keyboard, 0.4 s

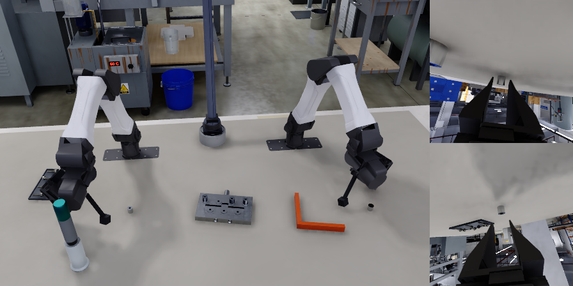R -440 797 795, -69 70 19, -27 0 -96, 31. L 485 831 930, 65 66 38, -51 1 86, 31. Camera 847, -1 58 81, 100 1 0

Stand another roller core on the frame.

R> a12 f11 w1 i1 j3
